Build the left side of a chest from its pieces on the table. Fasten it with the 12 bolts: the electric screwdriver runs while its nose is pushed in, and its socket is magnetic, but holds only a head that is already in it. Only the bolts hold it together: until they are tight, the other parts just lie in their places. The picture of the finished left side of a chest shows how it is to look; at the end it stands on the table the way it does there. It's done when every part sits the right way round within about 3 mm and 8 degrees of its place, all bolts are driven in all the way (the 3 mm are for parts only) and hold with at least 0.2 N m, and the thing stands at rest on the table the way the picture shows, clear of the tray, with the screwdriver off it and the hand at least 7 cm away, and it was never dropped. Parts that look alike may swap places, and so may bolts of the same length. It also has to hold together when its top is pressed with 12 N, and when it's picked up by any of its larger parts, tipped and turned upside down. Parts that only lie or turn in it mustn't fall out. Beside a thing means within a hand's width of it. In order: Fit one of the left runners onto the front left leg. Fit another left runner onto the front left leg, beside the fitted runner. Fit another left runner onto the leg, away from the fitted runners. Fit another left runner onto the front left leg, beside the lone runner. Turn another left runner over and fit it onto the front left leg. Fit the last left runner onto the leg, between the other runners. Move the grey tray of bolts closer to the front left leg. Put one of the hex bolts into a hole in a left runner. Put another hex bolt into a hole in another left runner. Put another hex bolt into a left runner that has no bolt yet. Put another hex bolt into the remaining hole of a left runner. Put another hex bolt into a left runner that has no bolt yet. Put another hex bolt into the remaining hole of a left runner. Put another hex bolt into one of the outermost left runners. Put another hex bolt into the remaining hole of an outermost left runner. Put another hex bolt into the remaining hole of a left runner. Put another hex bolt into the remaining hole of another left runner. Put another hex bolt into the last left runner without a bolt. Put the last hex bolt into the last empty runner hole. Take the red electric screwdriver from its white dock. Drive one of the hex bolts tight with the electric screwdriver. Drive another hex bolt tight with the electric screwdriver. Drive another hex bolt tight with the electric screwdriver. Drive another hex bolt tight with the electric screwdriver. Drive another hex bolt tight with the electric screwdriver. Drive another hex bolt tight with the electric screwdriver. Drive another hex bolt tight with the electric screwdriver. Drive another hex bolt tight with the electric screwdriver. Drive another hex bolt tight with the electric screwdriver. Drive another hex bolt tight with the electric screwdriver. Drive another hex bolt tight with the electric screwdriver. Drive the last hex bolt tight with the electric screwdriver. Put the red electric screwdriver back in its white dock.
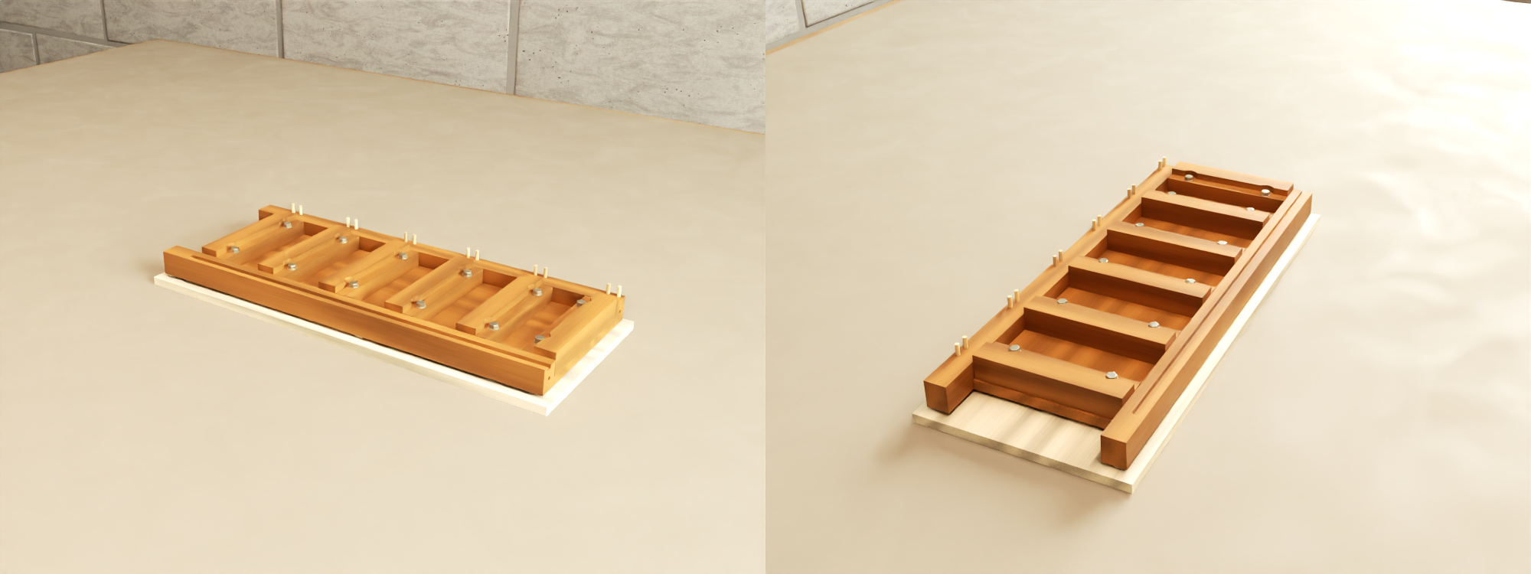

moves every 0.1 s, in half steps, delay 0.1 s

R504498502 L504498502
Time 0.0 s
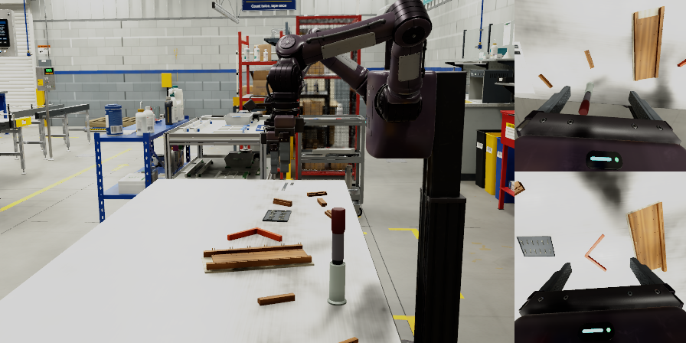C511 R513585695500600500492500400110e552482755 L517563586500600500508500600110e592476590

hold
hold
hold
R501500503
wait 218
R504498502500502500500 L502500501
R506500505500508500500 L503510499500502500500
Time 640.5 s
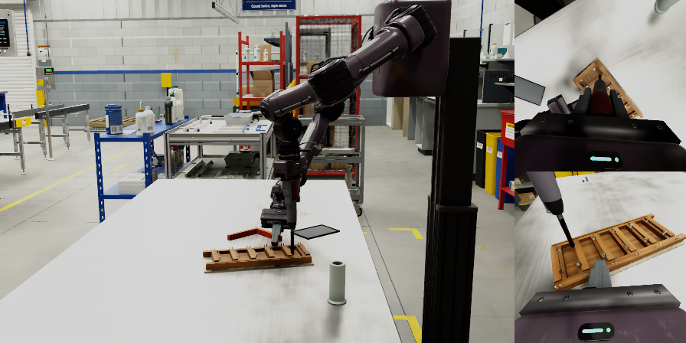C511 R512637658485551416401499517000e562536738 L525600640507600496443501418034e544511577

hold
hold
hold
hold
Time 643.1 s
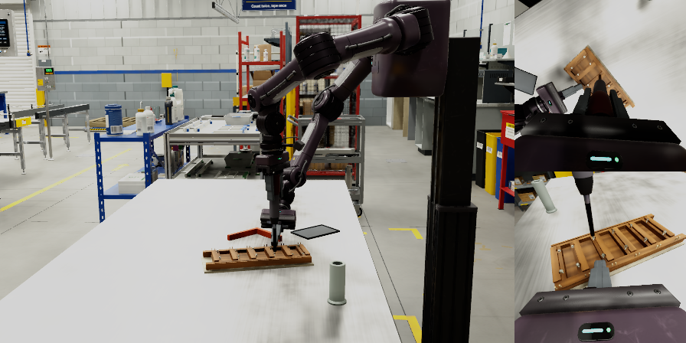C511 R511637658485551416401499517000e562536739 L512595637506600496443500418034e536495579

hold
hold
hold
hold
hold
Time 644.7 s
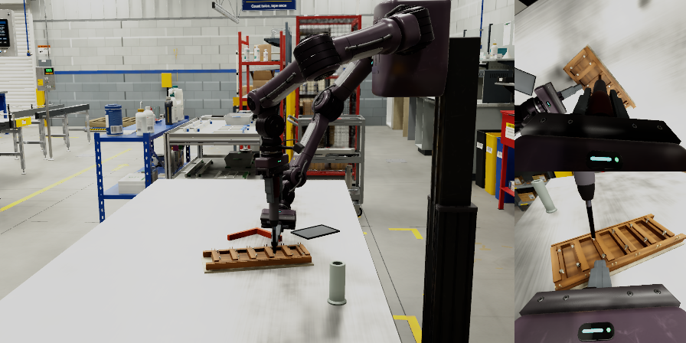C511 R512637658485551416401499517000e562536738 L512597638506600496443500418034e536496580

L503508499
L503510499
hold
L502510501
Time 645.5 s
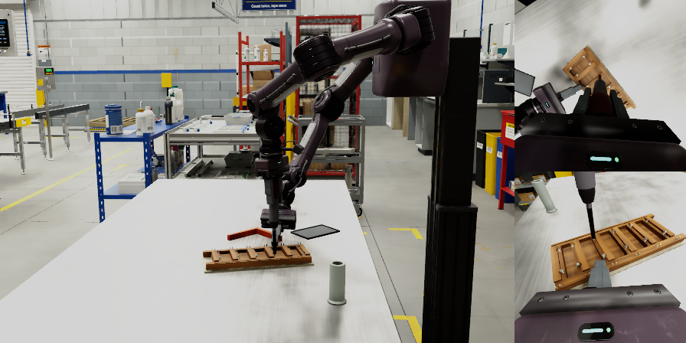C511 R512637658485551416401499517000e562536738 L512598638506600496443500418034e536497581

L503512499
hold
L503514499
hold
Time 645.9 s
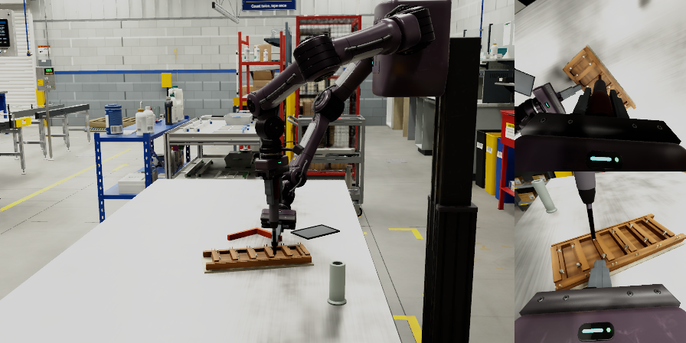C511 R512637658485551416401499517000e562536738 L512599638506600496443500418034e536497581

L503512499
hold
hold
L503512499
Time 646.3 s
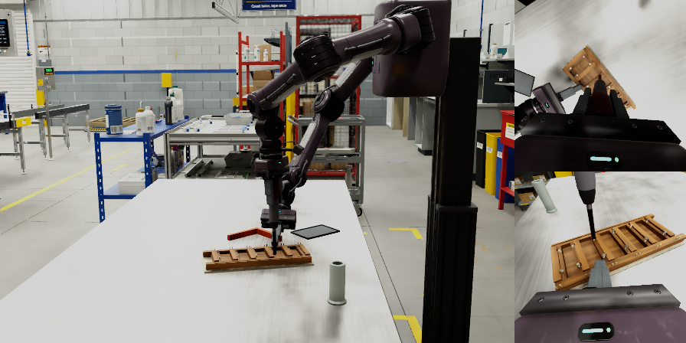C511 R512637658485551416401499517000e562536738 L511599638506600496443500418034e536497581

hold
L503512499
L503514499
hold
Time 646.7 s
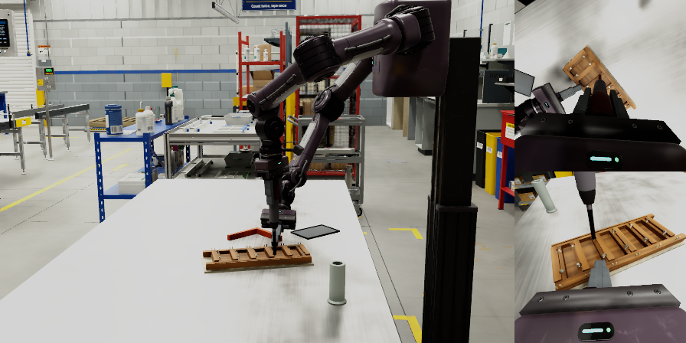C511 R512637658485551416401499517000e562536738 L511599638506600496443500418034e536497581

hold
L503512499
hold
hold
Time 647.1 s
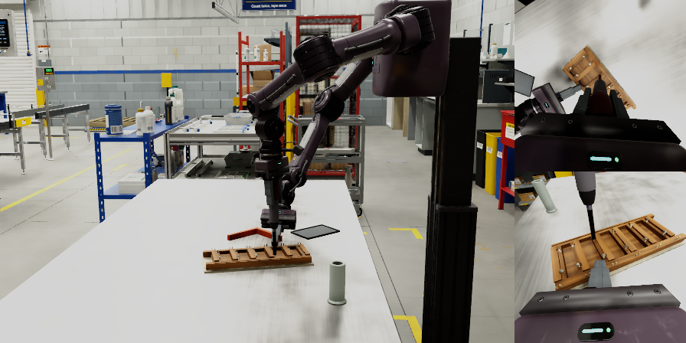C511 R512637658485551416401499517000e562536738 L511599638506600496443500418034e536497581

L503512499
hold
L503514499
hold
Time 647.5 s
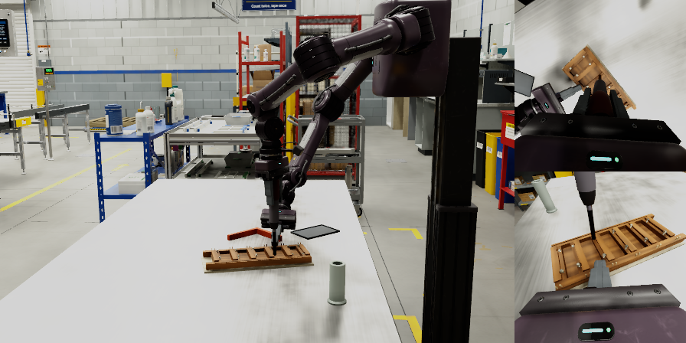C511 R512637658485551416401499517000e562536738 L512599638506600496443500418034e536497581

L503512499
hold
hold
L503512499
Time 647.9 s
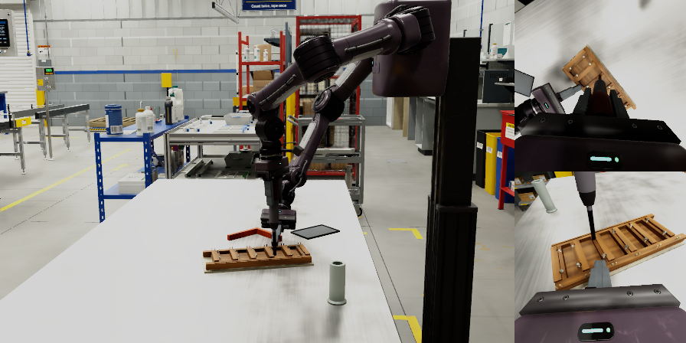C511 R512637658485551416401499517000e562536738 L512599638506600496443500418034e536497581

L503514499
hold
hold
L503512499
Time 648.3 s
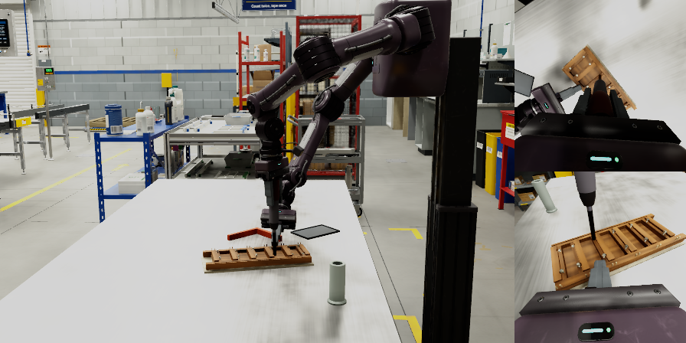C511 R512637658485551416401499517000e562536738 L512600638506600496443500418034e536498581

hold
L503512499
L503514499
hold
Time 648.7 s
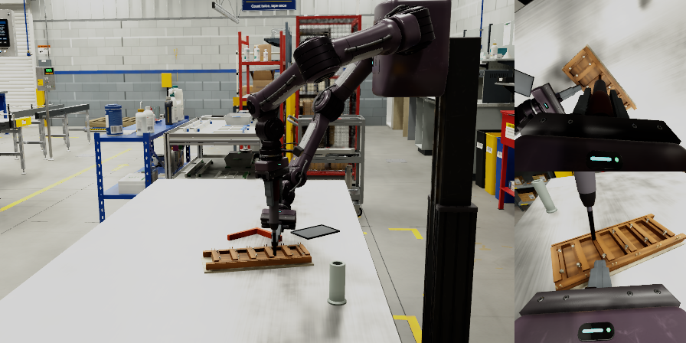C511 R512637658485551416401499517000e562536738 L512600638506600496443500418034e536498581

hold
hold
hold
hold
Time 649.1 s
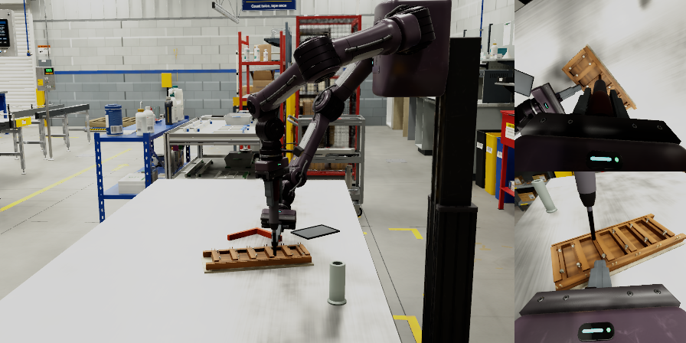C511 R512637658485551416401499517000e562536738 L511600638506600496443500418034e536498581

hold
hold
Le537578489
L503510499
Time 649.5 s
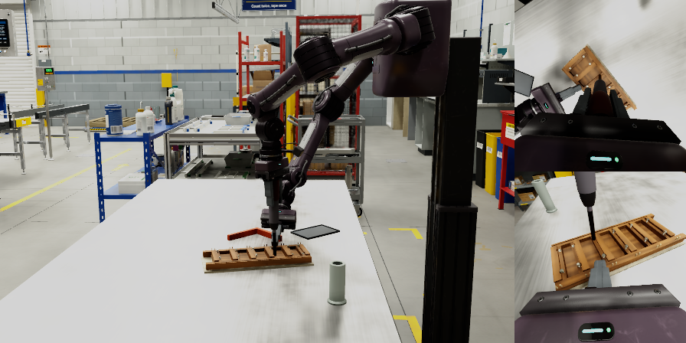C511 R512637658485551416401499517000e562536738 L511600638506600496443500418034e536498581

L503504495e515524492
L502496496e495488496
L504484497e489474499
L499476497e488468501
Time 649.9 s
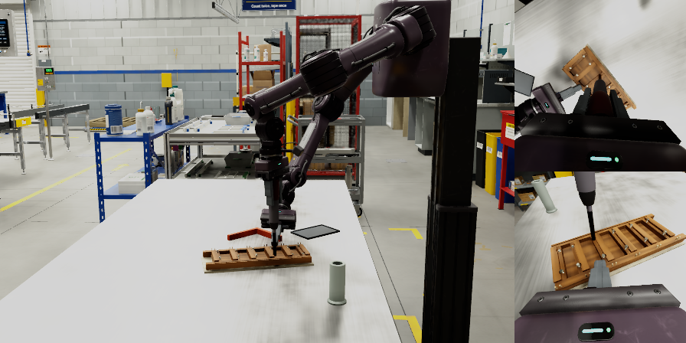C511 R512637658485551416401499517000e562536739 L511599637506600496443500418034e540505579

L490474497e484466506
L478480496e483468512
L460486491
L452494490
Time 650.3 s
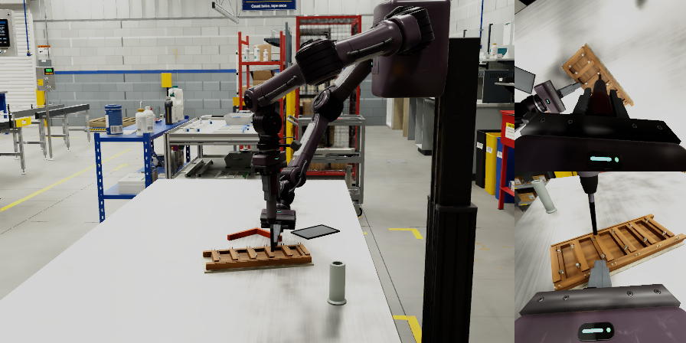C511 R511637658485551416401499517000e562536739 L509595637506600496443500418034e537498579

L458502491
L470502494499500502500
L486502497
L496500500
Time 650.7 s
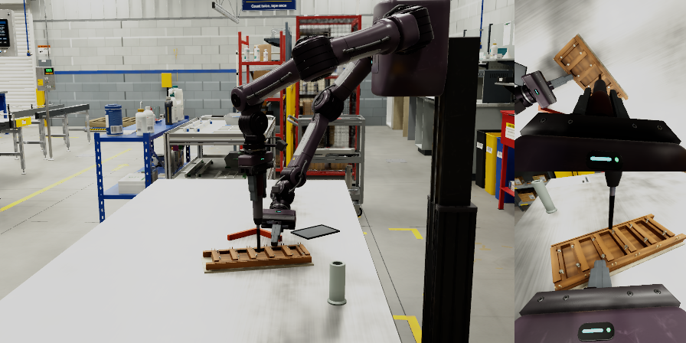C511 R511637658485551416401499517000e562536738 L499595634506600496443500418034e535497583

hold
hold
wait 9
L501502503
L501506503
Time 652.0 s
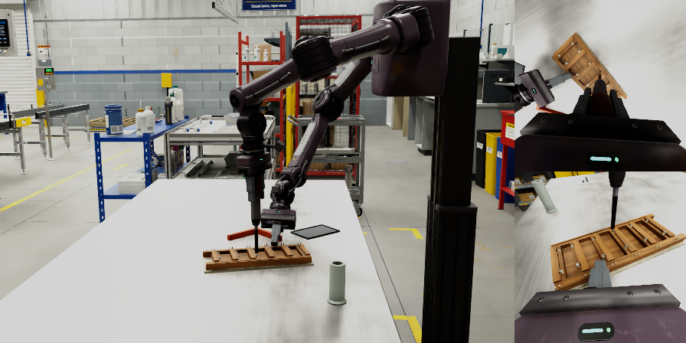C511 R511637658485551416401499517000e562536738 L498596634505600496443500418034e535497583

L501508503
L501506503
L503508499
L503508499
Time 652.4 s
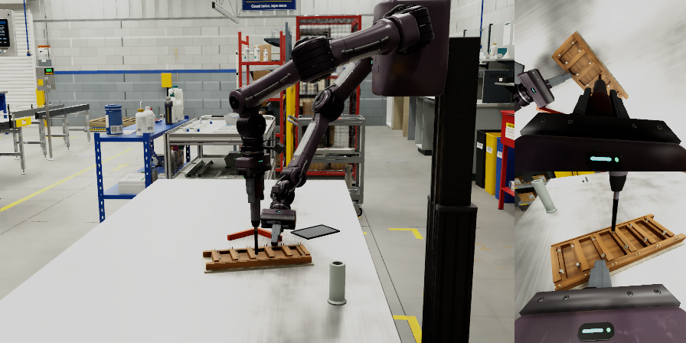C511 R512637658485551416401499517000e562536738 L498597635506600496443500418034e535498584

L501510498
L501508498
L503508499
L503510499
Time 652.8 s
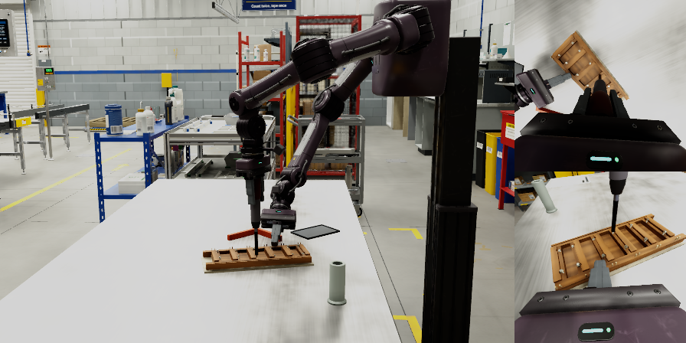C511 R512637658485551416401499517000e562536738 L498598635506600496443500418034e535498584

hold
L501510498
hold
L503512499
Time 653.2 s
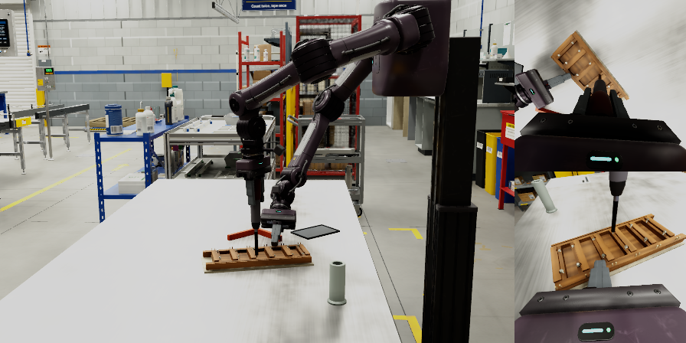C511 R512637658485551416401499517000e562536738 L498598635506600496443500418034e535498585

hold
L502512496
L502512496
hold
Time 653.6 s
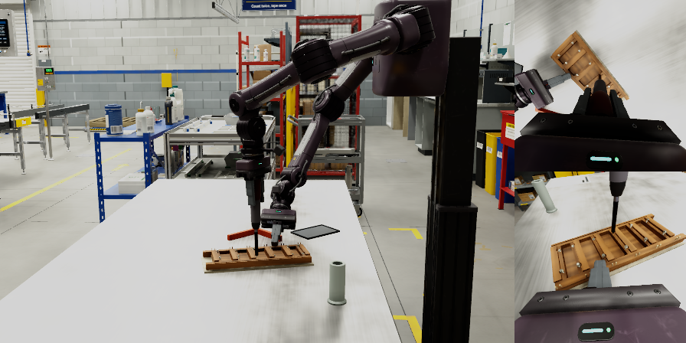C511 R512637658485551416401499517000e562536738 L498599635506600496443500418034e535499585

L504514497
hold
hold
hold
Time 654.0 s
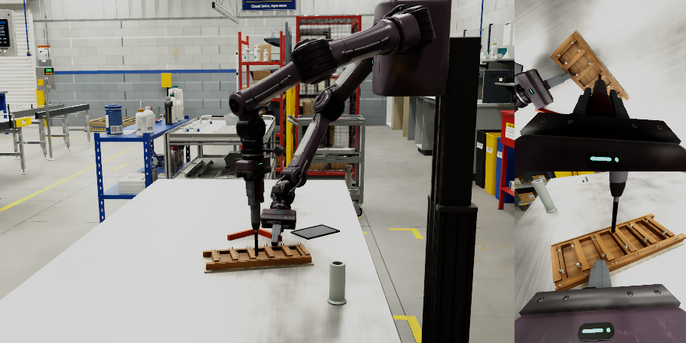C511 R512637658485551416401499517000e562536738 L498599635506600496443500418034e535499585

hold
hold
hold
hold
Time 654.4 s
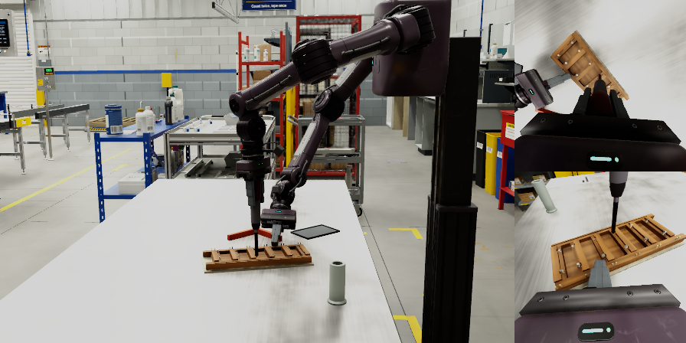C511 R512637658485551416401499517000e562536738 L498599635506600496443500418034e535499585

L501514498
hold
hold
hold
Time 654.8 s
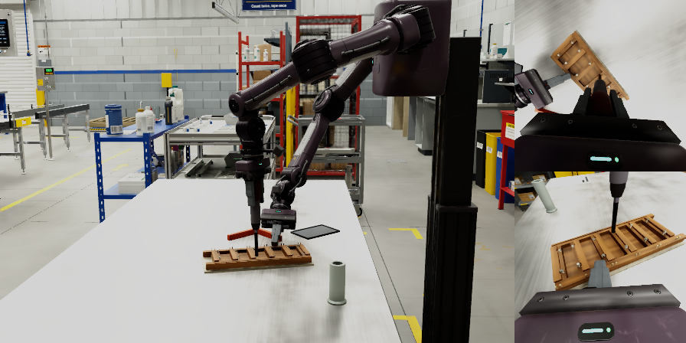C511 R512637658485551416401499517000e562536738 L498599635506600496443500418034e535499585

hold
L504514497
hold
hold
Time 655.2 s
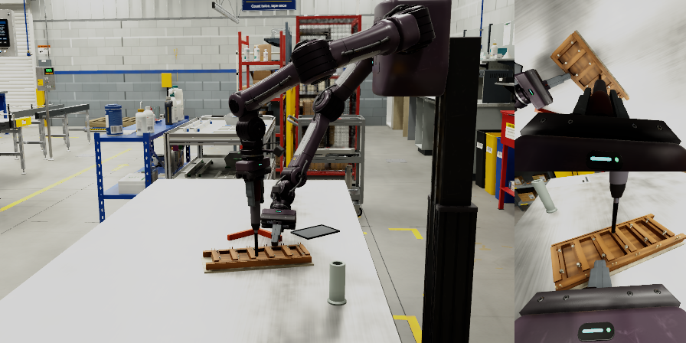C511 R512637658485551416401499517000e562536738 L498599635506600496443500418034e535499585

hold
hold
hold
L504514497
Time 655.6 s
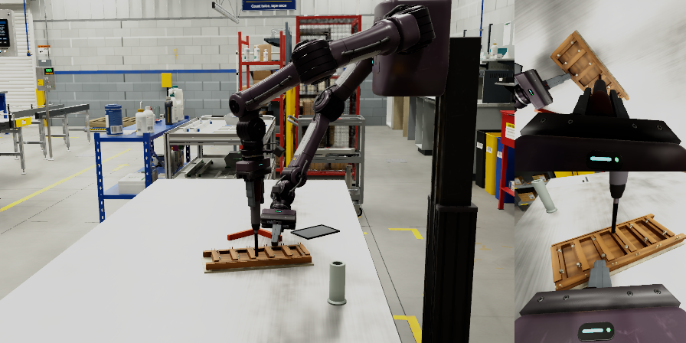C511 R512637658485551416401499517000e562536738 L498599635506600496443500418034e535499585

hold
hold
L501514498
hold
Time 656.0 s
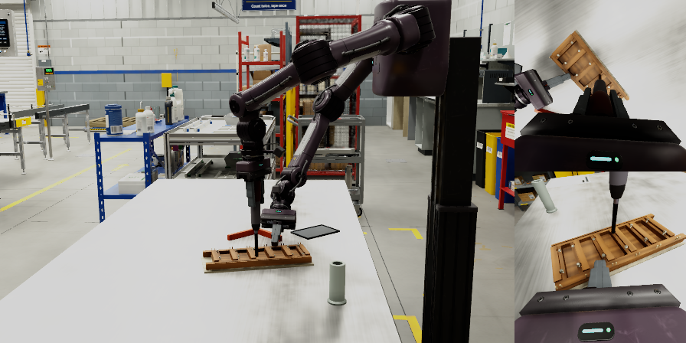C511 R512637658485551416401499517000e562536738 L498600635506600496443500418034e535499585

L504514497
L504514497
hold
hold
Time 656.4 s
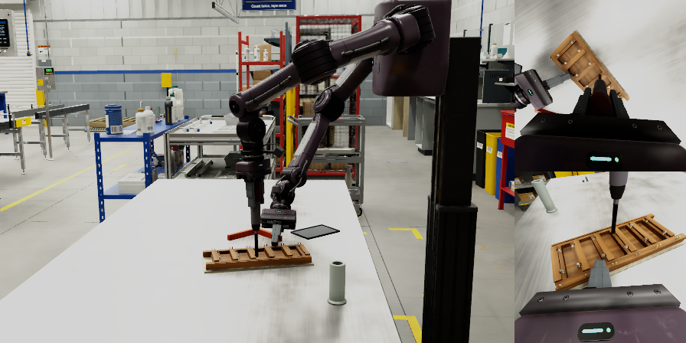C511 R512637658485551416401499517000e562536738 L498600635506600496443500418034e535499585

hold
L502514496
L504514497
hold
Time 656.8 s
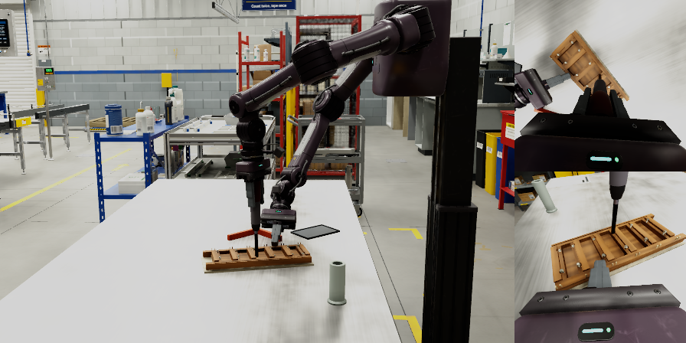C511 R512637658485551416401499517000e562536738 L498600635506600496444500417034e535499585

hold
hold
Le520554496
hold
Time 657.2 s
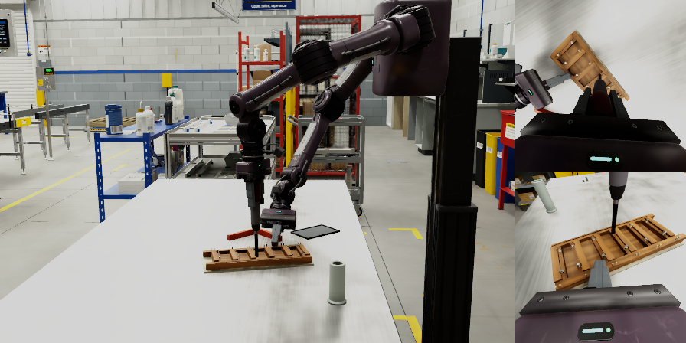C511 R512637658485551416401499517000e562536738 L498600635506600496443500418034e535499585

hold
hold
hold
hold
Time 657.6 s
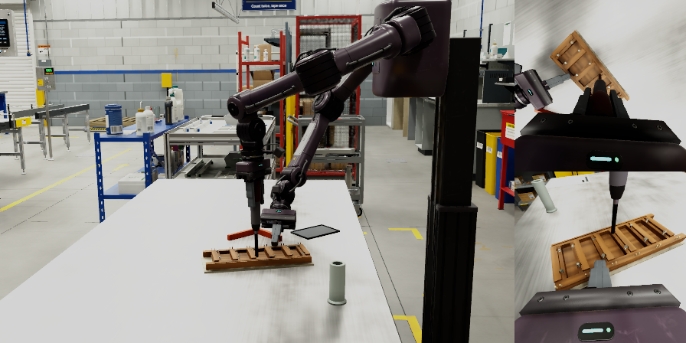C511 R512637658485551416401499517000e562536739 L498600635506600496443500418034e537505584

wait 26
L504510497
L504502497e496490503
L501490498e491478500
L499480497e488472501
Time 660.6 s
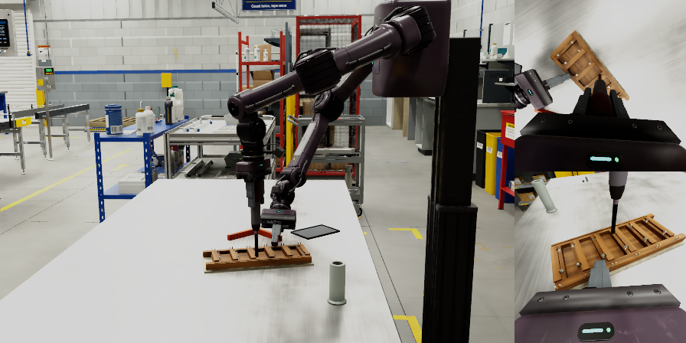C511 R512637658485551416401499517000e562536738 L498600635506600496443500418034e537504584

L495476497e489472504
L482472496
L470482494
L457492492
